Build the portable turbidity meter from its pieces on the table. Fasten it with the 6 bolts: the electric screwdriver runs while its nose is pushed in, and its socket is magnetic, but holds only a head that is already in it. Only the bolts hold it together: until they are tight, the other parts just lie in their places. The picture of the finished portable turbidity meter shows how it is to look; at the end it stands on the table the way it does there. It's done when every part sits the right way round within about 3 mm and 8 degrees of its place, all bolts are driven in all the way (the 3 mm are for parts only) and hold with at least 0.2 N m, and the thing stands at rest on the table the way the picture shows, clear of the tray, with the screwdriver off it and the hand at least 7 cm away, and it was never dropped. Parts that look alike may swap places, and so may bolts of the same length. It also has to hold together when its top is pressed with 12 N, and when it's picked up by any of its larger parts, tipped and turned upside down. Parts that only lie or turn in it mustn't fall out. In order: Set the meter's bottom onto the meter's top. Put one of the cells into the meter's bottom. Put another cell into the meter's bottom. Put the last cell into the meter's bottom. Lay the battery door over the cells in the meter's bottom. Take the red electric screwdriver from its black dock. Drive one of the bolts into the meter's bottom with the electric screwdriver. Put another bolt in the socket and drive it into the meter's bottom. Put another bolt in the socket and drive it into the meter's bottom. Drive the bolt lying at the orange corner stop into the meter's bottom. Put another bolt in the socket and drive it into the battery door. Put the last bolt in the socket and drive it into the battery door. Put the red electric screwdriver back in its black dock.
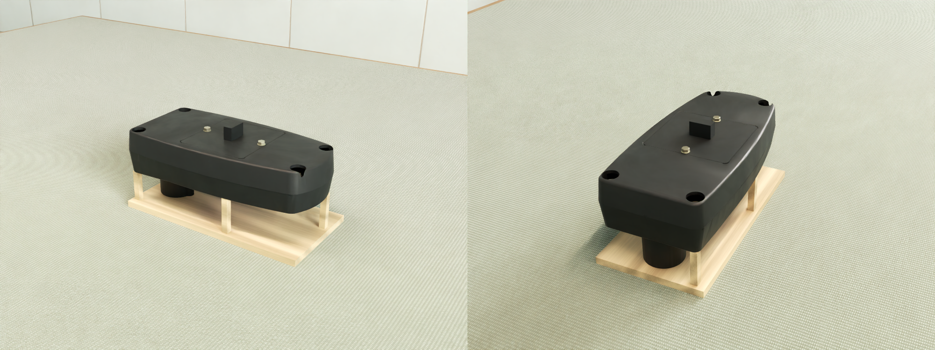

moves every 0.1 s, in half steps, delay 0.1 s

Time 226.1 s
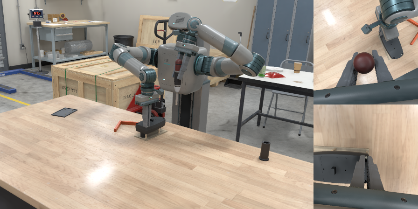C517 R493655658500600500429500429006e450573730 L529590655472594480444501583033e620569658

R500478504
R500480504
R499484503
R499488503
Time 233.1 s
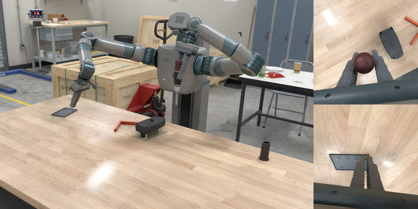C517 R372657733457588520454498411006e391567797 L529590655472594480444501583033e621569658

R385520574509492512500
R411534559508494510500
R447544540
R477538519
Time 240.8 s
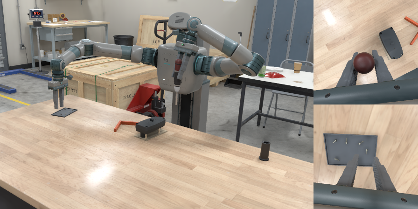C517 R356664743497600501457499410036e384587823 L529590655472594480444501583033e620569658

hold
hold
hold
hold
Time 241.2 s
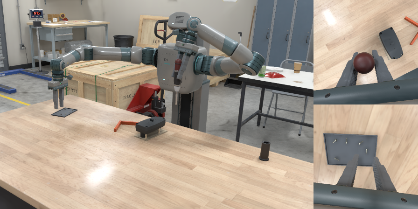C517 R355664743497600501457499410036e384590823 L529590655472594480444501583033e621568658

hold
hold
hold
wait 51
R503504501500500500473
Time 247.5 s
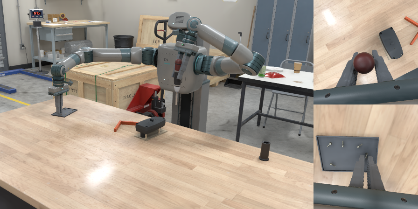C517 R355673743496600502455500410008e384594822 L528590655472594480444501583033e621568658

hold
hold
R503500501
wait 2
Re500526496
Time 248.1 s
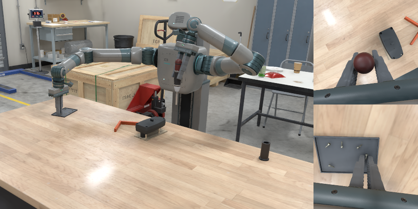C517 R355674743496600501455500410008e384595822 L529590655472594480444501583033e621568658

hold
hold
hold
hold
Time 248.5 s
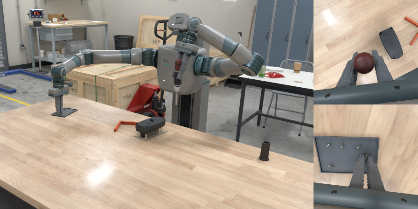C517 R355674743496600501456500410008e384598822 L528590655472594480444501583033e620569659

hold
R503500501
R503500501500500500492
hold
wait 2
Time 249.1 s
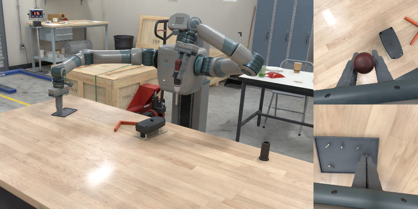C517 R355674743496600502455500410002e384598822 L529590655472594480444501583033e620569659

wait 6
Re502520495
hold
hold
hold
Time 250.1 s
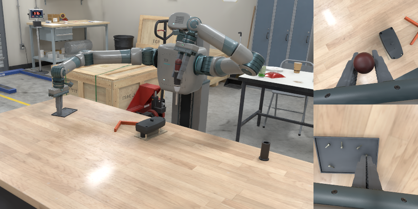C517 R356674742496600502456500410002e384600822 L528590655472594480444501583033e621568658

R503500501
hold
hold
hold
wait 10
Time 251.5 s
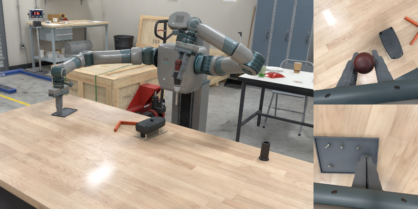C517 R356674742496600502455500410002e384600822 L529590655472594480444501583033e621568658

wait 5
R501488502
R501460502
R504426500499500498500
R512394498499500496500
R531388491500498489500
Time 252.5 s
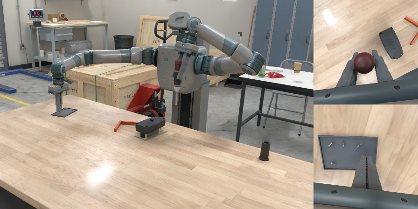C517 R356663742497600501456500410002e384596823 L528590655472594480444501583033e621568658

R567408473500494478500
R601438457501490468500
R624462444500488461500
R636472440499488458500
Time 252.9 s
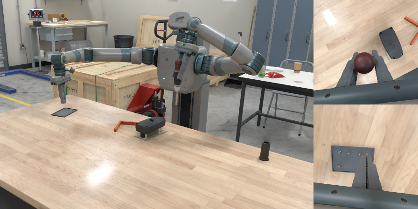C517 R369653736511599501460506409002e384593817 L529590655472594480444501583033e621568658

R640476440496488455500e507510440
R638474441495488453500
R637474444493488453500
R636474442493488453500
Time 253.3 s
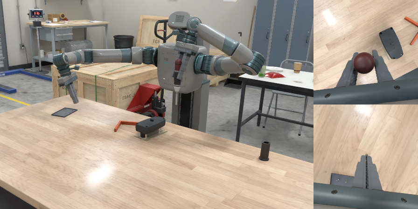C517 R392649726536593501469513406002e386595809 L529590655472594480444501583033e621567658

R636474442493488453500
R636472442491488454500 L492494507
R636474440491488454500 L471490520
R633472439489490455500e520536439 L444484534
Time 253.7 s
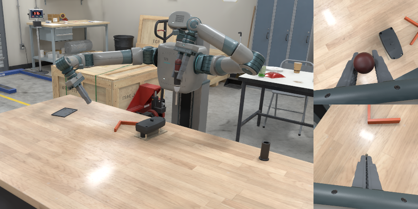C517 R417645715560580501480516403002e388600800 L526589656472594480444501583033e620567658

R632474437489490455500 L420480548
R632470437489492455500 L402478558
R632472437489492455500 L392476565
R630470438489494455500 L389476568e380456499
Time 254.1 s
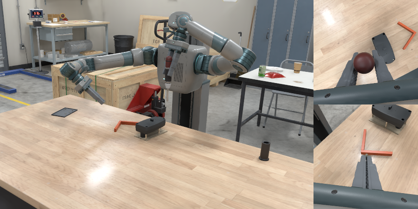C517 R435641706576565500488514402002e392607790 L513587664472594480443501582033e604562656

R630470438487494456500 L389476568e391440511
R629468438487494454500 L391478567e396436520
R631468440485494454500 L390478565
R632466441485496454500e549562438 L395482561
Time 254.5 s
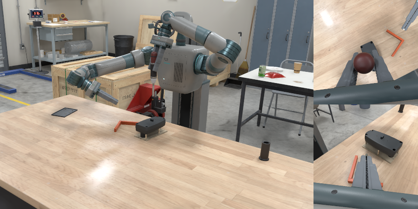C517 R457637695590543500496509401002e398616780 L494584674472594480444501583033e586552658

R633466443485498454500 L405492555501500502500
R625466446486498458500 L427506545
R608470453488500464500 L457518527
R580476463491500471500 L482522513
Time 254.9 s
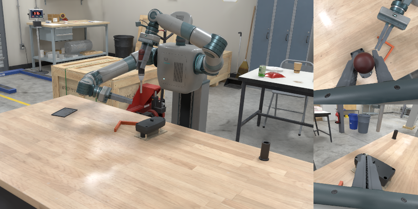C517 R477631686598521499499502400002e407626771 L481584682472594480443501582033e572549661

R547486478 L498516505
R522492491
hold
hold
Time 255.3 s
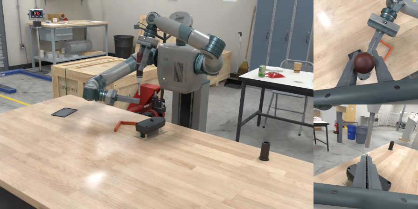C517 R483630683599513499499500400002e410630768 L480587682472594481444500583033e572550660

hold
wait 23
L503500501
L502504499
L504510499
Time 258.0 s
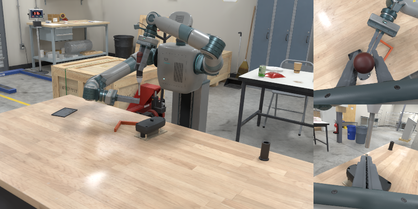C517 R483630683599513499499500400002e410630768 L480587682472594481444500583033e572550660

L504514499
L503514501
R501496502 L501512502
L501508504
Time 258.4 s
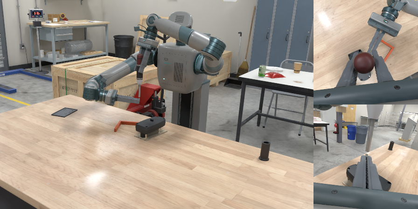C517 R483630683599513499499500400002e410630768 L480590681472594481444500583033e572552660

L501508504
L501510504
L501514504
L501514502
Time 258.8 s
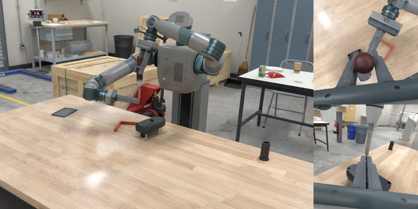C517 R482630683599514499499500400002e410630768 L480592682472594480444500583033e572553659

hold
hold
hold
L501500502
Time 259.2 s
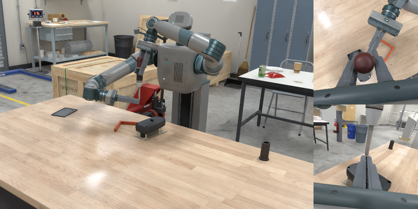C517 R483630683599514499499500400002e410630768 L480593681472594480443500582033e572554659

L501492502
L501488502
hold
hold
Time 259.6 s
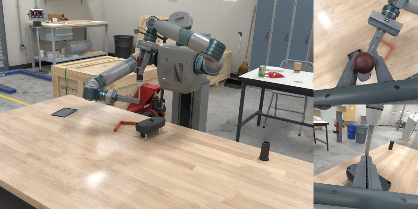C517 R483630683599514499499500400002e410630768 L480592681472594481444500583033e572553659

L501496504
hold
hold
Le472550487
hold
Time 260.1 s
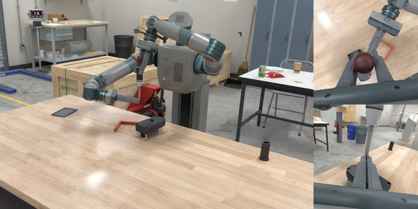C517 R483629683599513499499500400002e410630768 L480592682472594480444500583033e571554659

hold
hold
R503498503
hold
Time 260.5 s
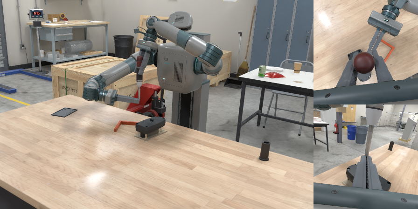C517 R482630683599513499499500400002e410630768 L480592681472594480443500582033e569559658

hold
hold
hold
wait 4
R501500502500500500515
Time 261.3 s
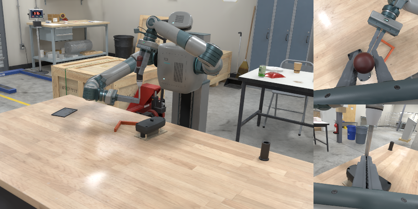C517 R483630683599513499499500400002e410630768 L480592681472594480444500583033e569559658

R501500502500500500508
hold
hold
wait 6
L501488502e501490504
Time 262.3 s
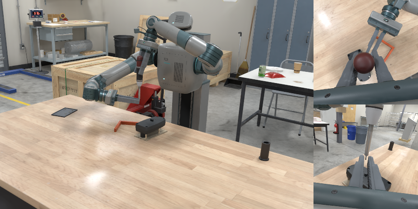C517 R483630683599513499499500400010e410630768 L480592682472594481444500583033e569559658

L501476502e508470510
L508470488e521466509
L520474462
L534492432
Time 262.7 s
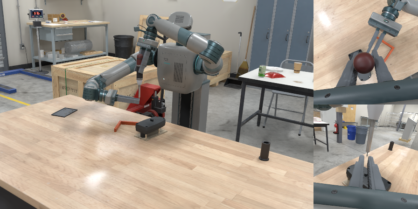C517 R482630683599513499499500400010e410630768 L481589680472594481444500583033e572555659

R503498501 L544512406
R486496503 L548534396
R458494507501500502500 L548552401
R423498523508502510503 L540572419e557558481
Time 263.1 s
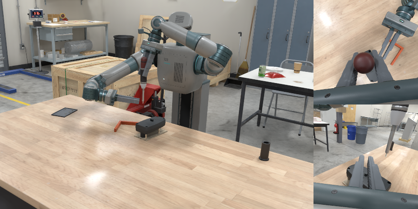C517 R479630683599514499498501400010e409630769 L489595661472594481444500583033e583562655

R400508547517502521500 L527594447
R388518566527506532500e441436559 L515600473
R384524578533508541500 L509592490
R385528586537512546505 L506566498499498498500
